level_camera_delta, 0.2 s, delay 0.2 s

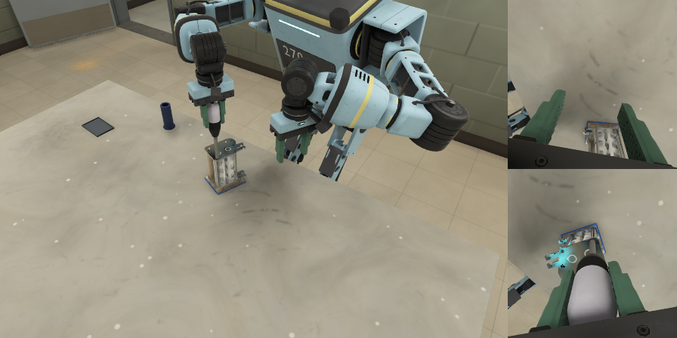R -111 572 825, 0 100 -1, -88 0 -47, 36. L 97 581 695, -1 100 0, -89 0 -45, 60. Base. Camera 853, 0 67 74, 100 0 0

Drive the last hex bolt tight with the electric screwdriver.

R500506499500500500490 L500500500 B500500500
